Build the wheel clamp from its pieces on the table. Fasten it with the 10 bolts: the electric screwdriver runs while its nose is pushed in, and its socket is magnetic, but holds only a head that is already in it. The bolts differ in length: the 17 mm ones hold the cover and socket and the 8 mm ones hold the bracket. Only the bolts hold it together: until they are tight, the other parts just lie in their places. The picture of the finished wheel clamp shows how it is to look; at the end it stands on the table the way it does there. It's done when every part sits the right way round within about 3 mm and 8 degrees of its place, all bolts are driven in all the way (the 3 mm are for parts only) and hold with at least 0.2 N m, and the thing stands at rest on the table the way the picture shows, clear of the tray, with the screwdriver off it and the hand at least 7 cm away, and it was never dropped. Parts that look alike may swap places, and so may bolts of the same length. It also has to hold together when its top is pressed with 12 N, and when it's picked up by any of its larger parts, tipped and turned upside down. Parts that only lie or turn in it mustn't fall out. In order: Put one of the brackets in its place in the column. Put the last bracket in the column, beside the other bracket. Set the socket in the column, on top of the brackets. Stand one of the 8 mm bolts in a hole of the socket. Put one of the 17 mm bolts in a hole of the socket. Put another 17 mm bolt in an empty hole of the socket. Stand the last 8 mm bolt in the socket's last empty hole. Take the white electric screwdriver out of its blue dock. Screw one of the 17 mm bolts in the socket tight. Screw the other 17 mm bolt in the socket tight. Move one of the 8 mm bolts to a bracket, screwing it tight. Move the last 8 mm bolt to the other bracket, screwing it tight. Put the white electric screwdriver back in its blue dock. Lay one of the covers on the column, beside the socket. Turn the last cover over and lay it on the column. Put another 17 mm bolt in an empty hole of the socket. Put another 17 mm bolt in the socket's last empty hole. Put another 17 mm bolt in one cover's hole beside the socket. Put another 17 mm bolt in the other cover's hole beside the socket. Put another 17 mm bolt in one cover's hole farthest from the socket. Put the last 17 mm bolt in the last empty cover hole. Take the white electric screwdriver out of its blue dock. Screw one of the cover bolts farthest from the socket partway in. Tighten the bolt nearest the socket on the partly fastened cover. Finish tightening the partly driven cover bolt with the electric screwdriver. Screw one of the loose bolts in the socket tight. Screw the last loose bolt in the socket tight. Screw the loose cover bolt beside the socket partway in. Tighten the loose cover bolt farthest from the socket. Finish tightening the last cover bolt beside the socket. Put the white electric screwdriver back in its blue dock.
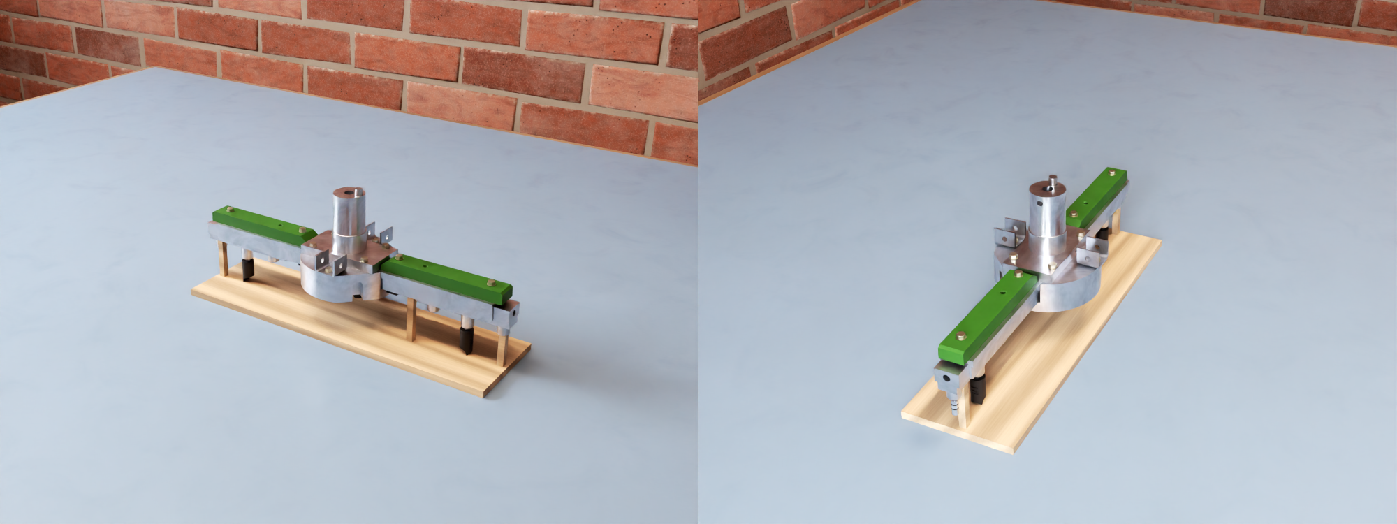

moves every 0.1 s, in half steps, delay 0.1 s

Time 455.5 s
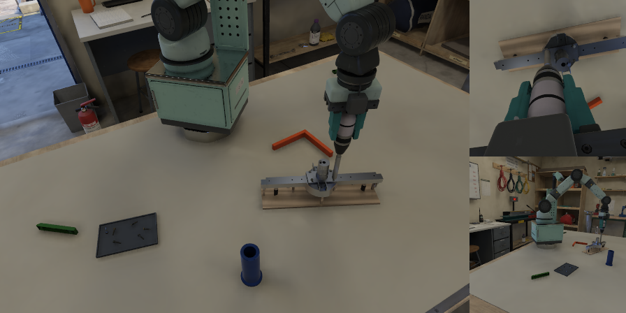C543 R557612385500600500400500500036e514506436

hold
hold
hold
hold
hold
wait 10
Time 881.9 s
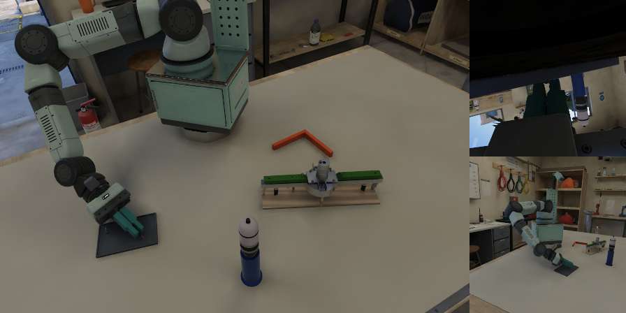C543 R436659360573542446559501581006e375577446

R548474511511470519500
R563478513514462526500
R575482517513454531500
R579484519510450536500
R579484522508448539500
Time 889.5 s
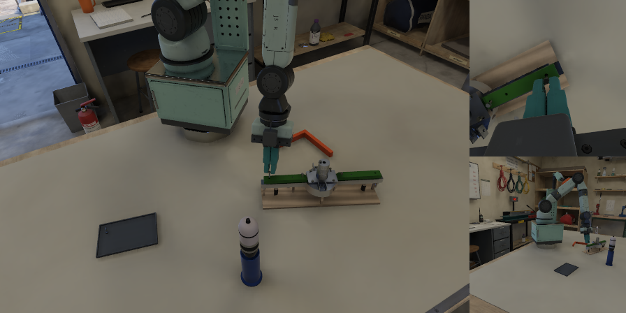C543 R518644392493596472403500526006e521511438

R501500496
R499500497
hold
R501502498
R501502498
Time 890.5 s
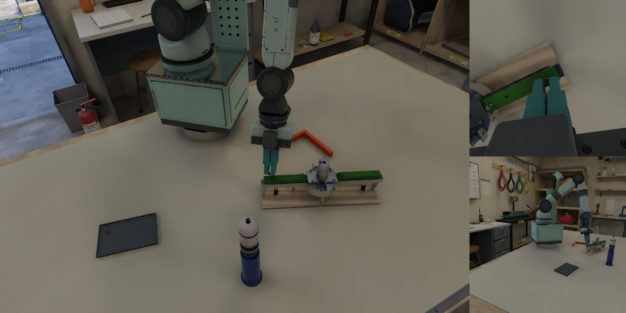C543 R518644391493596472403501526006e522512437

R500504500
R500504500
R500504500
R500506500
R500506500
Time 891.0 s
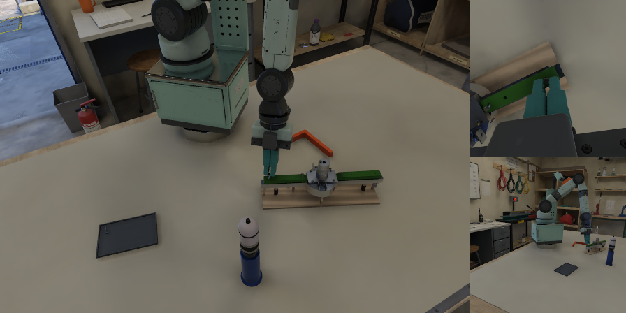C543 R518645391493596472403500526006e522513437

R500504500
hold
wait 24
R500502500500500500515
R500502500500500500505
hold
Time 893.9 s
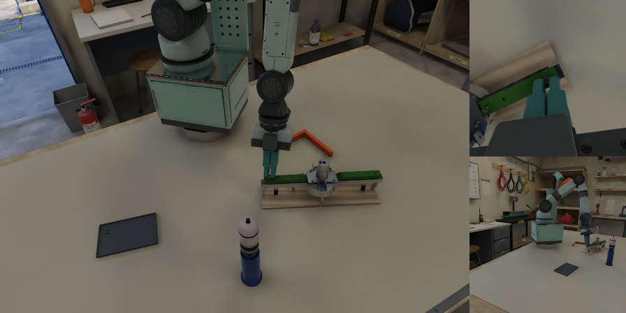C543 R518646391493596472403500526006e523514436

hold
hold
hold
hold
hold
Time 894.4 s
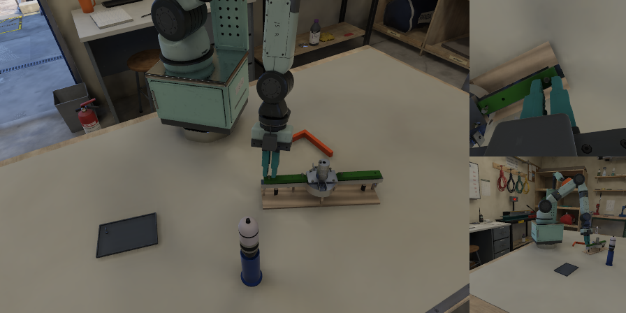C543 R518646391493596472403500526011e523514436

hold
hold
hold
hold
hold
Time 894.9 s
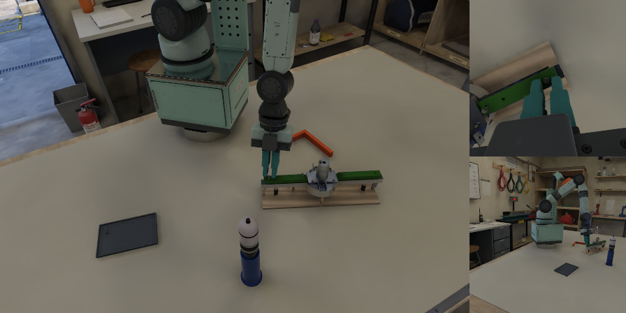C543 R518646391493596472403500526011e523514436

hold
hold
hold
hold
hold
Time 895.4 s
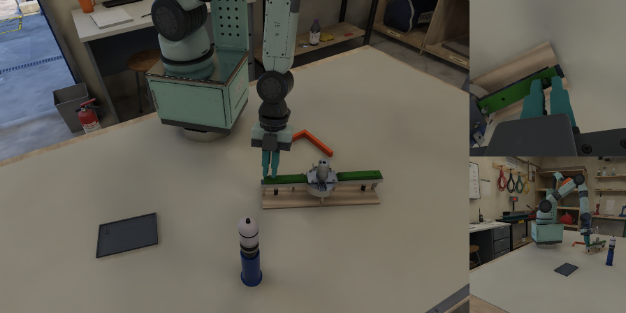C543 R518646391493596472403501526011e523514436

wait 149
R500498500
R500492500
R500486500
R497478501503498499500
R491472496506496499500
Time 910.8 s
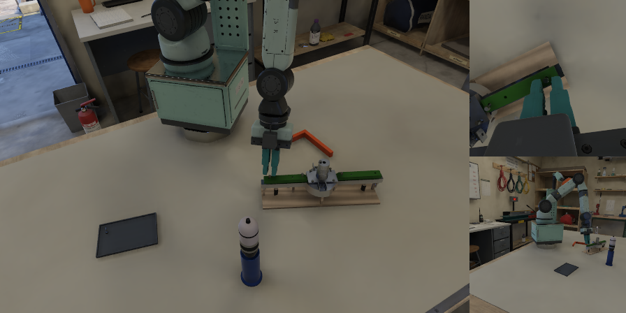C543 R518644391493596472403501525011e522512437

R477474487508494498500
R466480479514492497500
R457490471519488496500
R449500465524486497500e376496412
R434504463528484495500e369510415
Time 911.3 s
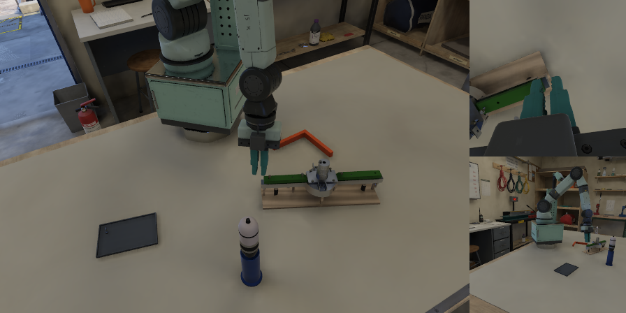C543 R509639386497599483402500517011e502505425

R424508463531482494500
R419512463532480495500
R413514461536480497500
R412516463534480499500
R412516465533480501500
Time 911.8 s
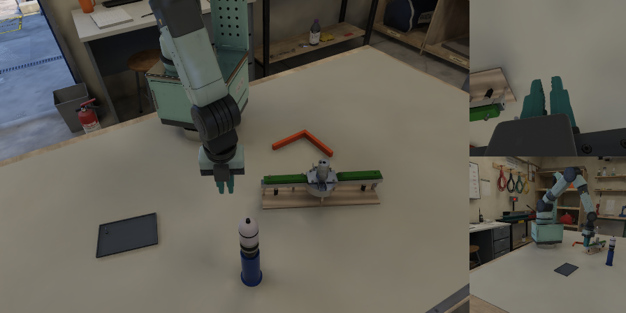C543 R488642375500599513400500500011e468512404

R410514469533480501500
R407512469534480503500
R405512473534480506500
R405512477534480506500
R401514479533480508500
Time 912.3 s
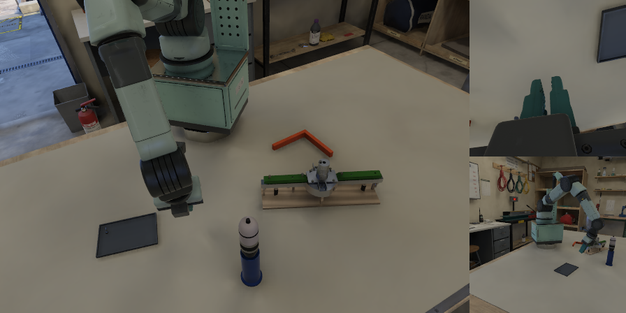C543 R463645366491590543402500481011e451530393

R398516480534480511500
R396514483534480511500
R398512487533480512500
R399514492532478514500
R408518496530480513500
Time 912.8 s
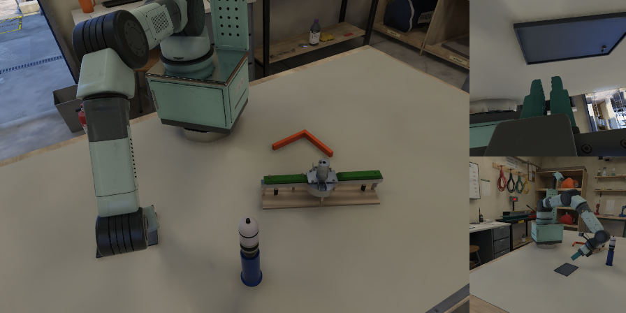C543 R435649361474571565407500463011e447553386

R420522497525482512500
R436524498519486511500
R455526499512490508500
R469524499508492506500
R485518497
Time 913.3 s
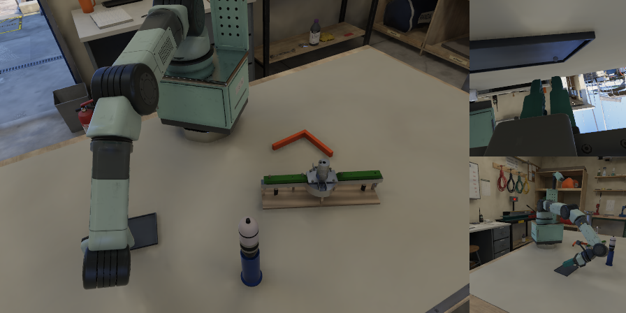C543 R417655361459555573413500451011e447576385

R494514498501498503500
R498508499
hold
R500502500
hold
hold
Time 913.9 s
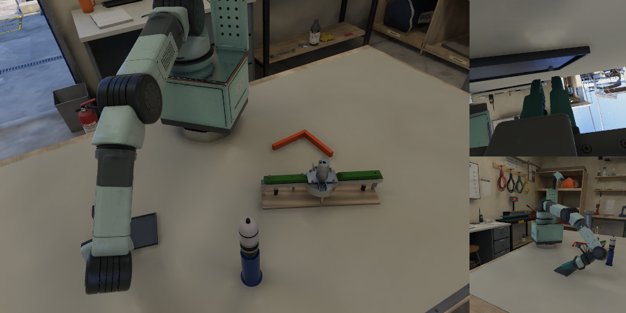C543 R416658360458553573413499450011e447581385

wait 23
R496500502
R494502506500502500500
R492502509
R493504510500502500500
R493502507500502500500
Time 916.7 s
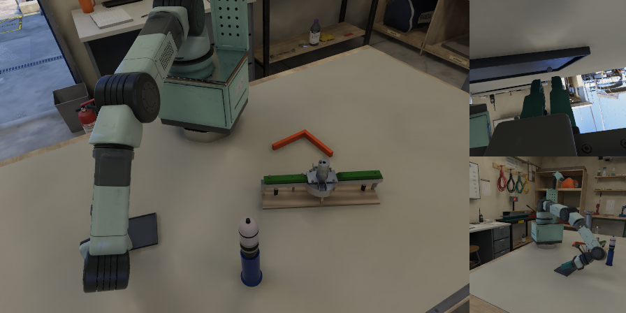C543 R414658362458553574413499451011e446580385

R492504509501502498500
R493502510
R493502510500502500500
R493502507
R493502507500502500500
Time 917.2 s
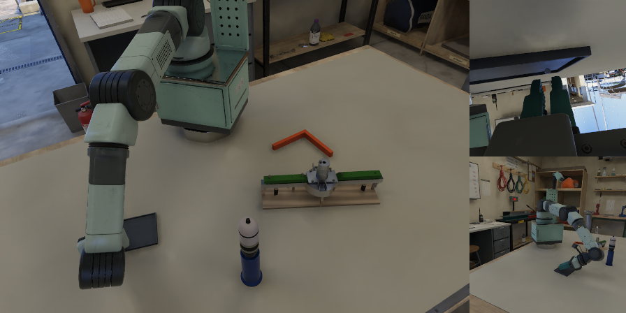C543 R412659364460553575412500453011e444579385

R495502504
R496506502
R499508502
R500508500
R499508497
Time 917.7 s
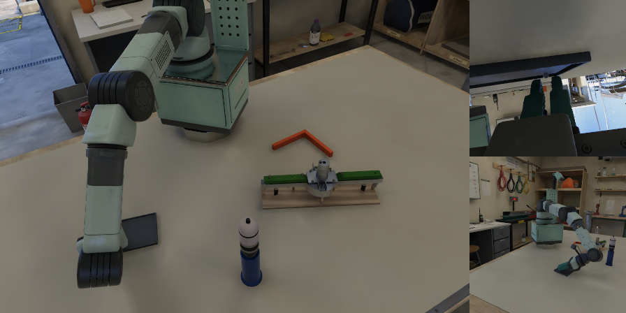C543 R411660365460553575412500453011e443579386

R498506499
R500504500
R500504500
R502504501
R500500500
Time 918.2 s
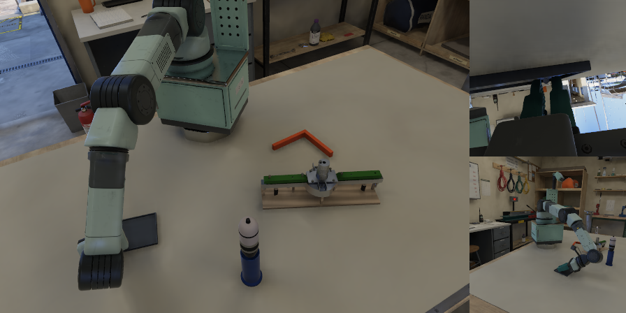C543 R411662365460553575412500453011e444582386

R500500500
hold
hold
hold
hold
R500500500500500500489
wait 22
R500498500
R500492500
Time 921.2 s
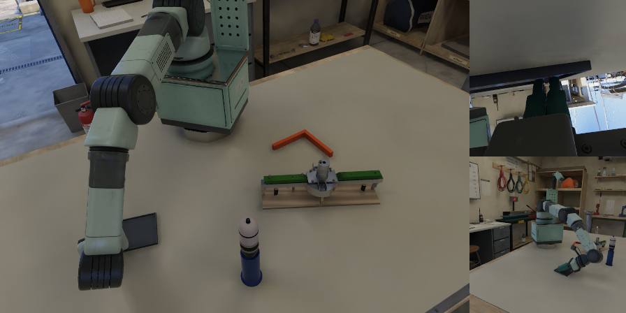C543 R411662365460553575412500453006e444581386

R504484498497502498500
R509476497491502496500
R518466491481502492500
R528460487473502487500
R538456482462504482500
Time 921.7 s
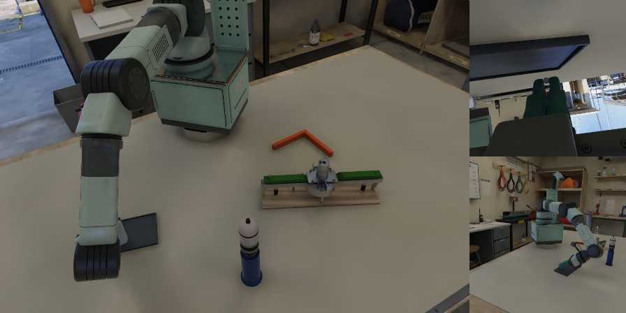C543 R414656364463560571411499454006e442570385

R550454476452504478500
R559454472447506474500
R567456472446506473500
R573456470447506474500
R581458470451508477500
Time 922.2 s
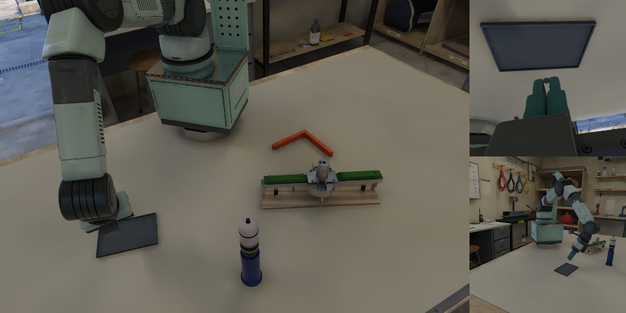C543 R428644358481591538409499458006e437535394

R589462471456508480500
R593470473464508485500
R596478475475508490500
R599488482484508494500
R600496488491508496500
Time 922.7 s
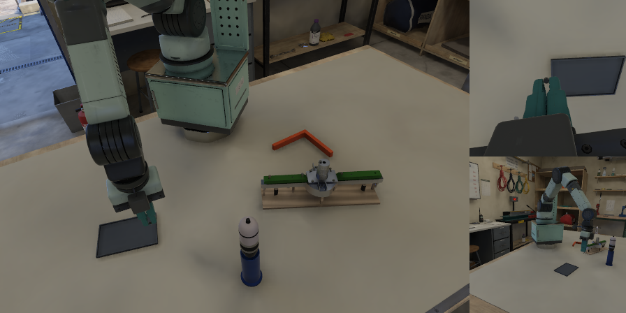C543 R452635351498600503407499464006e441517403

R596500490497506498500
R599502492501506498500e553510485
R602502496500508500500
R599502499500508500500
R603500501500508500500
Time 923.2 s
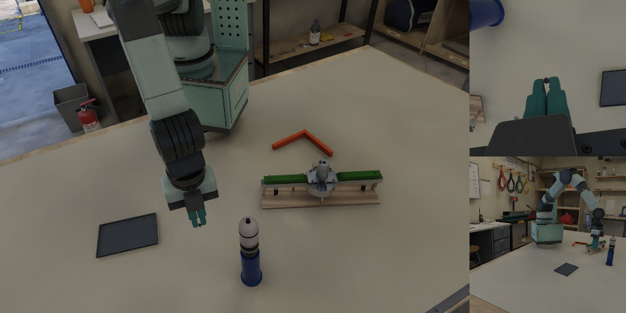C543 R480635349500600499404500471006e457517401

R599500506500508500500
R601498510500508500500
R598500515500506500500
R602500520498506499500
R601500525498508499500
